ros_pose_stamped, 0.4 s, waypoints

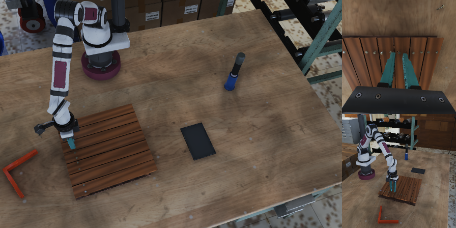R 387 -191 72, 0 0 -100, -100 4 0, 18. Camera 1003 -117 1210, -47 24 -85, 32 94 8
pose: {position: {x: 0.3870, y: -0.1910, z: 0.0718}, orientation: {x: -0.692, y: 0.722, z: 0.001, w: 0.002}}
gripper: {position: 0.0180}

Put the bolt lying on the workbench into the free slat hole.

pose: {position: {x: 0.3869, y: -0.1909, z: 0.0747}, orientation: {x: -0.692, y: 0.722, z: 0.002, w: 0.002}}
